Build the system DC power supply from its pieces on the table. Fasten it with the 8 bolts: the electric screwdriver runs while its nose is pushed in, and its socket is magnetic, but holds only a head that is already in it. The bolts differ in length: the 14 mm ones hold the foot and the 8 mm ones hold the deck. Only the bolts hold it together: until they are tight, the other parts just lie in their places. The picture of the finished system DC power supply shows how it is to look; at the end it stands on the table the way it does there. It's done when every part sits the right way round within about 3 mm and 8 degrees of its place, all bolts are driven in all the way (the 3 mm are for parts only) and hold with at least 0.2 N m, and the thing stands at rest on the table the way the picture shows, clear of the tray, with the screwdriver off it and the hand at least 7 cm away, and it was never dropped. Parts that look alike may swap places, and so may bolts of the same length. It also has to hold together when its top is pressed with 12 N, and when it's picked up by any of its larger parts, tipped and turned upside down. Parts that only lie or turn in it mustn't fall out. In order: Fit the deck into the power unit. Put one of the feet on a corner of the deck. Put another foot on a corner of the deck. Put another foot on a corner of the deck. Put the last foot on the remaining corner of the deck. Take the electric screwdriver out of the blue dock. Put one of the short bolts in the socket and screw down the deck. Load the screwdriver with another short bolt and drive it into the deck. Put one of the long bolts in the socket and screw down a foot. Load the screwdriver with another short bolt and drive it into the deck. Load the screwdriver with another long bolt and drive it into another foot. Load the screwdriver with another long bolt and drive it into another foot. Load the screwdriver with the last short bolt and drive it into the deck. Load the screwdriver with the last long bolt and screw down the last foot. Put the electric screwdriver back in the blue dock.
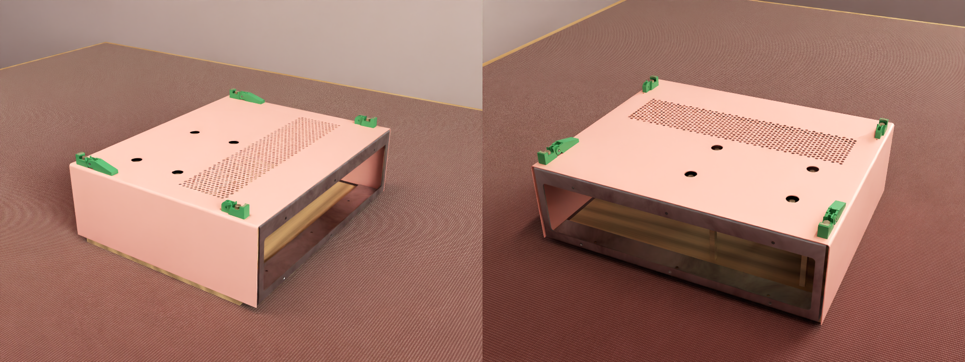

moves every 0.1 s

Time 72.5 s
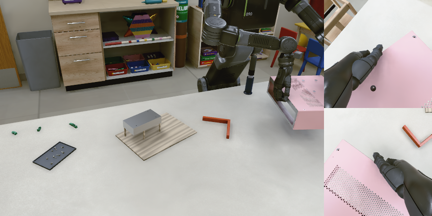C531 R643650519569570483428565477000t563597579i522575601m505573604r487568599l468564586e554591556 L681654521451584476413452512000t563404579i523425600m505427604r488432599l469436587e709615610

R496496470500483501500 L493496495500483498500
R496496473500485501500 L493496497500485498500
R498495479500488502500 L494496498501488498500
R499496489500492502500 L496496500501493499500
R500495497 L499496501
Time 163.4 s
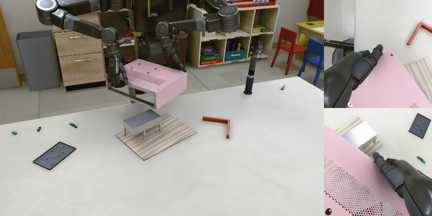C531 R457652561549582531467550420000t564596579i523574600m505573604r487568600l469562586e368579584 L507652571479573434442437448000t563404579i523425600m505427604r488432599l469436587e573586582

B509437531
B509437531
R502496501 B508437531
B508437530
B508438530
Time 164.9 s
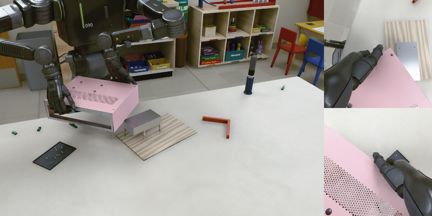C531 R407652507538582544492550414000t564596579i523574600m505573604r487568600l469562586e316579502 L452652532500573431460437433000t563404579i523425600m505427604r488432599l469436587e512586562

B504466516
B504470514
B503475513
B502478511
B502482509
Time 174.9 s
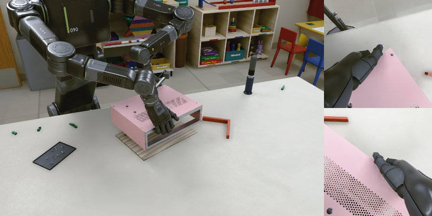C531 R495666495481580557568552449000t564596579i523574600m505573604r487568600l469563586e411597489 L498666546559572463535437431000t563404579i523425600m505427604r488432599l469436587e523590596

R500521498 L500521498
R501520497 L500519498
R501514497 L499513498
R499510498 L498510499
R497505499 L497504500
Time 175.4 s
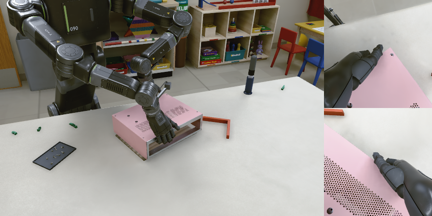C531 R496676494482580557568552449000t564596579i523574600m505573604r487568600l469563586e415601496 L499676544559572463535437431000t563404579i523425600m505427604r488432599l469436587e521595595

R497501499
hold
hold
hold
hold
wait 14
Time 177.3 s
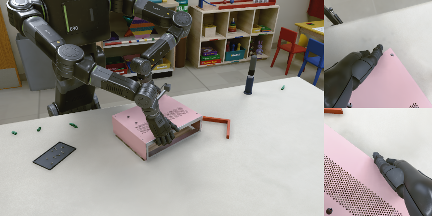C531 R496678493482580556568552448000t564596579i523574600m505573604r487568600l469563586e415602496 L499677544558572463535437431000t563404579i523425600m505427604r488432599l469436587e521595595

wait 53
R499496500 L498497500
R499497499 L498498499
R500498499 L497499499
R499498499 L497499499
R499498499 L498499500
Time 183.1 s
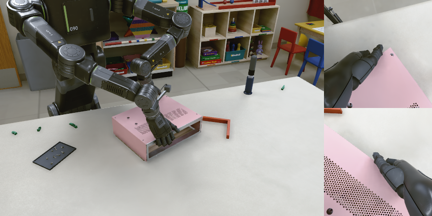C531 R496678493482580556568552448000t564596579i523574600m505573604r487568600l469563586e416602498 L499678544558572463535437431000t563404579i523425600m505427604r488432599l469436587e521596594

R499498499 L498498500
R500498500 L498498501
R499498500
R499498500 L498497501
hold
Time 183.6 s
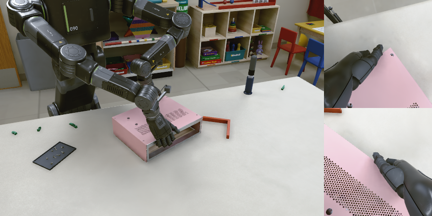C531 R496679493482581556568552448000t564596579i523574600m505573604r487568600l469562586e417602499 L499679544558572463535437431000t563404579i523425600m505427604r488432599l469436587e520596594

L498497501
hold
hold
hold
hold
hold
hold
hold
hold
hold
hold
hold
hold
hold
hold
hold
hold
hold
hold
hold
hold
hold
hold
hold
hold
hold
hold
hold
hold
hold
hold
hold
hold
hold
hold
hold
hold
hold
hold
hold
hold
hold
hold
hold
hold
hold
hold
hold
hold
hold
hold
hold
hold
hold
hold
hold
hold
hold
hold
hold
hold
hold
hold
hold
hold
hold
hold
hold
hold
hold
hold
hold
R498497500 L498497500
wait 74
R498498500 L498498501
R498499499 L498499500
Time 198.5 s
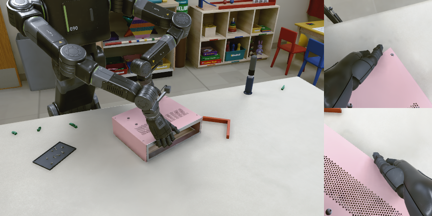C531 R496680493482581556568551448000t564596579i523574600m505573604r487568600l469562586e417603499 L499679544558573463535437431000t563404579i523426600m505427604r488432599l469437587e520596594

R498500499 L498501500
R499500500 L498501500
R498500500
R498500500
hold
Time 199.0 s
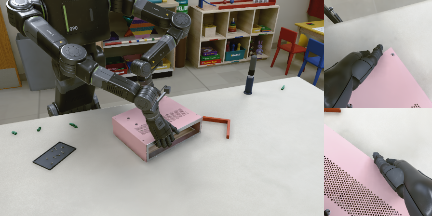C531 R496680492482581555568551447000t564596579i523572600m505573604r487568600l469562586e417603500 L499679544558573464535438430000t563404579i523427600m505427604r488432599l469437586e520596594

hold
hold
L499499501
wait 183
R498501501 L499501500499500500500
Ri500501501m500502501r500502501l500501501 Li500499501m500498502r500498502l500499501
Ri500504503m500505504r500505504l499503503 L499501500t501500500i500496503m500494504r499495504l500497503
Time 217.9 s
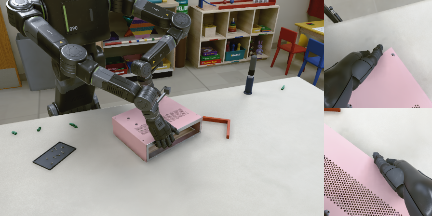C531 R496681492482581555568551448000t564596579i523572600m505573604r487568600l469562586e418603500 L499680544557573463536437431000t563404579i523427600m505427605r488432599l469437587e520597594

Rt500499500i500505504m500508505r500508505l499504504 Li500495504m500492505r499493505l500496504
Rm500506504l499504503 L499499500r499494504
Rm500504502
R499499501i500503501m500504502r500504501l500503501 L499499500i500497502m500496502r500496502l499498501
R499501501499500499500i500503501r500503501 L498502501
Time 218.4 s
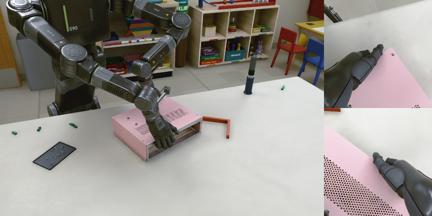C531 R496681492482582555568551447000t564595579i523578604m505582610r487576605l468567590e418603500 L499680544558573463536437431000t564404579i523422604m505418610r487424605l469433591e520597594

R500503500497500497500l500502501 L496504503
R503506494493500494500t499501500 L491502510
R507506489490500491500t501500500 L486495516
R508499487489500491500 L488478514
R507488490491500492500 L495460506
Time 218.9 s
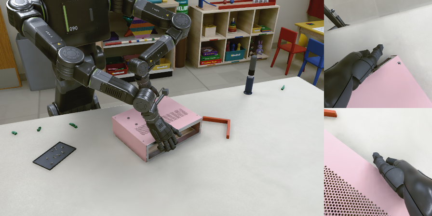C531 R499684489491589544573536442000t564596579i523580605m505584611r487578606l468569591e414604497 L495678549557573463536437431000t564404579i523420605m505416611r487421606l468432591e521597596

R504470494494500495500 L501448499500499500500e510471504
R499455499 L505447495500497501500
R491449504499501499500 L504460493498491502500
R480454508498501500500 L503477493496485504500
R464472508494500500500 L502489493495482505500
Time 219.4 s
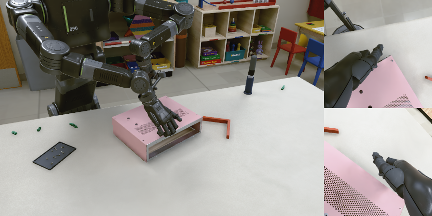C531 R497664488496592538574529439000t565595579i523580605m505584611r487578606l468569591e405592483 L497658547559574468546437437000t564404579i523420605m505416611r487421606l468432591e524586599

R451489507492500499500 L502492494495481505500
R444501506491501499500 L502492495495481505500
R446503505491501499500 L502492494495482505500
R457503504493500499500 L502492494495482506500
R469501503495500499500 L503493495495482506500
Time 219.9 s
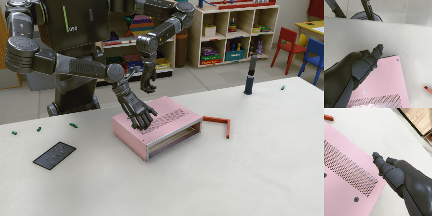C531 R473663490499597523574517435000t565595579i523580605m505584611r487578606l468569591e385586471 L498654544560578481569438462000t564404579i523420605m505416611r487421606l468432591e525586602

R483501502497500500500 L504493495494482505500
R493500501 L504493495494482505500
L503493495495482506500
L503494495495481506500
L503493495495481505500
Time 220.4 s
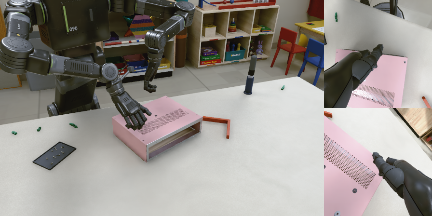C531 R469663491499598521574515434000t565595579i523580605m505584611r487578606l468569591e382586469 L500651541556583493582444493000t564404579i523420605m505416611r487421606l468432591e526586607

L503493495495482505500
L502493495495482505500e501497508
L502493495495482506500
L504493495494482506500
L504494495494482505500
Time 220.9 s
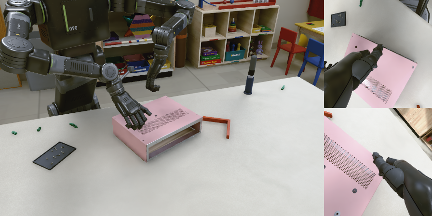C531 R469663491499598521574515434000t565595579i523580605m505584611r487578606l468569591e382586470 L502648539548588502584453525000t564404579i523420605m505416611r487421606l468432591e526585612

L504493495495482505500
L503492495495482505500
L503493495495482506500
L503493495495482506500
L504493495495481505500
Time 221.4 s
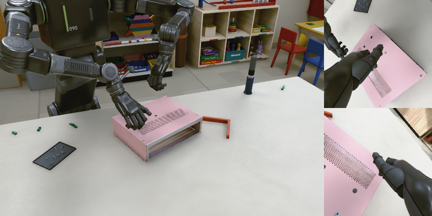C531 R469663491499598521574515434000t565595579i523580605m505584611r487578606l468569591e382586470 L504645536537592509575464556000t564404579i523420605m505416611r487421606l468432591e526585617

L504493495495481505500
L504493495495482505500
L503492495494482506500
L502493496494482505500
L503493497495481505500e500496510
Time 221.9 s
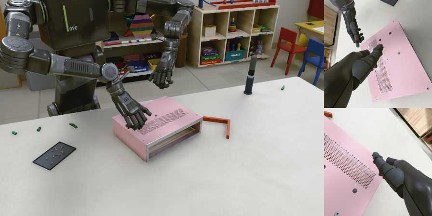C531 R469663491499598521574515434000t565595579i523580605m505584611r487578606l468569591e382586470 L506642534525596510555477580000t564404579i523420605m505416611r487421606l468432591e526586622

L503493497495482505500
L504492496495482506500
L503493496495482506500
L504493496495482505500
L503493497495482505500
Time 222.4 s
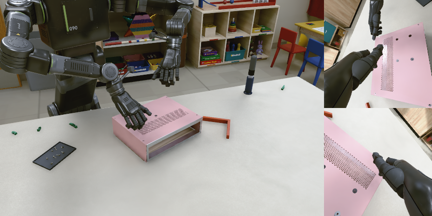C531 R469663491499598521574515434000t565595579i523580605m505584611r487578606l468569591e382586470 L508639531512599508528489595000t564404579i523420605m505416611r487421606l468432591e526585626

L503493497495481505500
L502493496495482505500
L503494496495483505500
L502494497496486504500
L501496498497490503500
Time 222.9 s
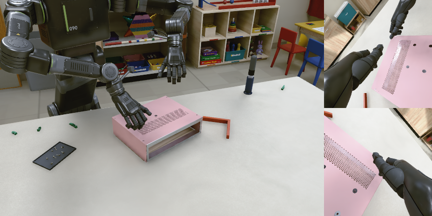C531 R469663491499598521574515434000t565595579i523580605m505584611r487578606l468569591e382586470 L510636529502600502498498600000t564404579i523420605m505416611r487421606l468432591e525585630

L499497499498495502500
hold
hold
hold
hold
hold
hold
hold
L499499500
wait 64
R499499501501501500500
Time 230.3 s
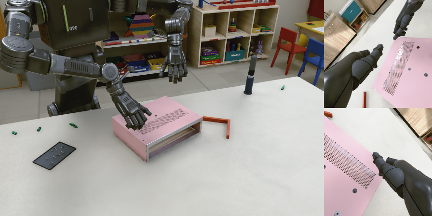C531 R469663491499598521574515434000t565595579i523580605m505584611r487578606l468569591e382586470 L510636529500600500494500600000t564404579i523420605m505416611r487421606l468432591e525585630

R498499503503502500500
R497498505506504499500
R496498507509505499500e497497498
R495497510512507499500
R495496512514509499500e496495498
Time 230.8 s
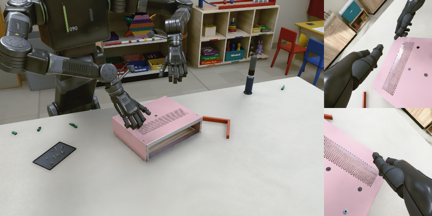C531 R468663494501595533569523431000t565595579i523580605m505584611r487578606l468569591e381586469 L510636529500600500494500600000t564404579i523420605m505416611r487421606l468432591e525586630

R495493513517512499500e495494498
R495492514520514499500e494493497
R496490516522516499500e492494497 Le501498499
R497487517524518499500e491494497
R498482516527520499500e490492497
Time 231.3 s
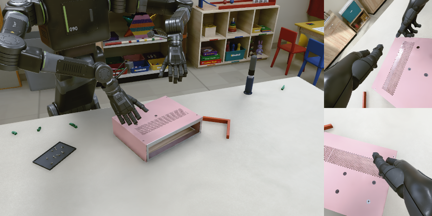C531 R468657503516577562551547428000t565595579i523580605m505584611r487578606l468569591e377582468 L510636529500600500494500600000t564404579i523420605m505416611r487421606l468432591e525585630

R498480515529522499500e488493496
R501476513531524500500e487492496
R502473510533527501500e487492497
R504469505534529501500e486491497
R505468500536530502500e485492497
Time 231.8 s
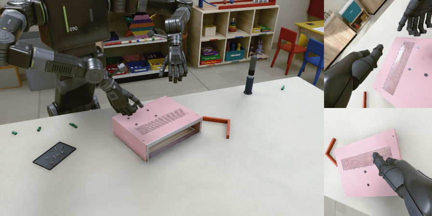C531 R471643509549536579521583449000t565595579i523580605m505584611r487578606l468569591e370578466 L510636529500600500494500600000t564404579i523420605m505416611r487421606l468432591e525585630

R506467495538532502500e484493498
R507463489538534503500e483491498
R506466483539535504500e483492498
R505470477541536504500e483495499 Le500502499
R503468471542536504500e482493499
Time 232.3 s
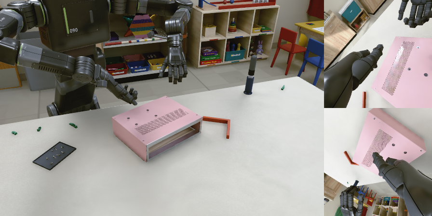C531 R476625500589495545501600510000t565595579i523580605m505584611r487578606l468569591e362573465 L510636529500600500494500600000t564404579i523420605m505416611r487421606l468432591e525586630

R500472466542537504500 Le500496500
R496481463543537505500
R493481460543537505500
R488491459544537505500
R484494460544537505500
